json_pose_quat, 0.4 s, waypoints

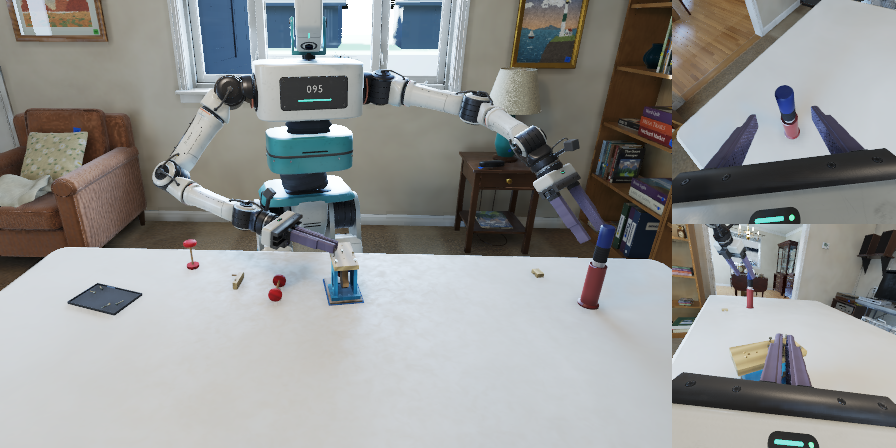R 520 -40 131, 62 77 -14, 78 -62 -1, 6. L 700 552 188, 62 35 -71, 48 -88 -1, 89. Base. Camera 1511 -280 642, -89 22 -40, 24 97 0
{"right": {"position": [0.520, -0.040, 0.131], "rotation": [0.289, -0.682, -0.323, -0.589], "gripper": 0.006}, "left": {"position": [0.700, 0.552, 0.188], "rotation": [0.101, -0.895, -0.226, -0.370], "gripper": 0.089}, "base": [0.000, 0.000, 0.000]}

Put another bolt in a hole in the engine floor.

{"right": {"position": [0.520, -0.040, 0.133], "rotation": [0.288, -0.685, -0.323, -0.586], "gripper": 0.000}, "left": {"position": [0.700, 0.552, 0.187]}}
